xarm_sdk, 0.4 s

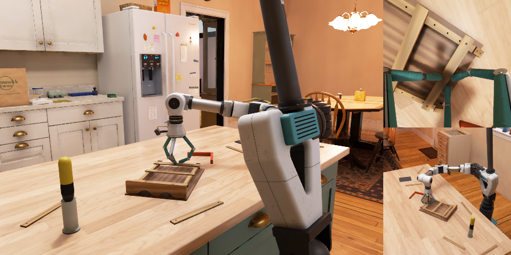R 666 -182 13, 0 0 -100, 52 -85 0, 21, tips 0 -19 167, 13 9 166, -12 9 166. Base. Camera -252 648 446, 69 -69 -20, -71 -70 -1
arm.set_servo_cartesian([666.5, -181.7, 12.5, -179.9, 0.2, 31.4])
arm.set_gripper_position(100)
arm.move_thumb(0.0, -19.3, 166.8)
arm.move_index(13.1, 8.8, 166.1)
arm.move_middle(-12.2, 8.7, 166.1)
base.move(0.0, 0.0, 0.0)

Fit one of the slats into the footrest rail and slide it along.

arm.set_servo_cartesian([666.4, -181.6, 11.2, -179.9, 0.1, 31.4])
arm.set_gripper_position(28)
arm.move_thumb(0.0, -15.5, 165.4)
arm.move_index(12.5, 6.9, 165.7)
arm.move_middle(-11.4, 6.2, 165.3)
base.move(0.0, 0.1, 0.0)
